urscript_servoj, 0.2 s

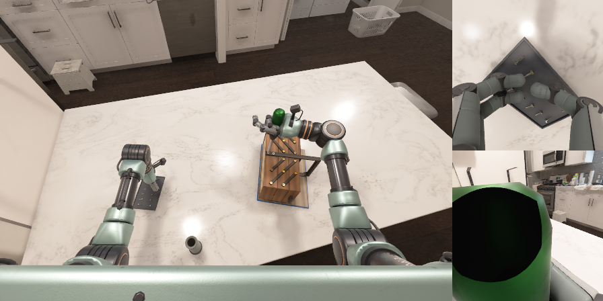R joints 15 11 85 95 -73 12, 575 -92 303, 33 94 -5, 94 -33 -2, 0, tips 0 5 137, 12 -31 60, -12 -32 62. L joints 9 7 83 2 -91 37, 468 309 19, 1 9 -100, -79 -61 -7, 7, tips 0 12 130, 12 -11 131, -12 -11 130. Torso joints 796. Base. Head 0 56. Camera 123 1 785, 56 0 -83, 0 -100 0
servoj([0.2635, 0.2004, 1.4778, 1.6612, -1.2677, 0.2169]) # right
rq_move(255) # right
set_thumb([0.000, 0.005, 0.137]) # right
set_index([0.012, -0.031, 0.060]) # right
set_middle([-0.012, -0.032, 0.062]) # right
servoj([0.1498, 0.1260, 1.4439, 0.0309, -1.5816, 0.6461]) # left
rq_move(242) # left
set_thumb([0.000, 0.012, 0.130]) # left
set_index([0.012, -0.011, 0.131]) # left
set_middle([-0.012, -0.011, 0.130]) # left
set_torso([0.796])
set_base([0.000, 0.000, 0.0000])
set_head([0.0010, 0.9769])

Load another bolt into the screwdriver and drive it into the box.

servoj([0.2589, 0.2007, 1.4654, 1.6758, -1.2657, 0.1998]) # right
set_thumb([0.000, 0.018, 0.130]) # right
set_index([0.012, 0.012, 0.021]) # right
set_middle([-0.012, 0.010, 0.020]) # right
servoj([0.1513, 0.1252, 1.4428, 0.0297, -1.5826, 0.6458]) # left
set_thumb([0.000, 0.013, 0.130]) # left
set_middle([-0.012, -0.011, 0.131]) # left
set_base([0.000, 0.000, -0.0002])
set_head([0.0010, 0.9786])
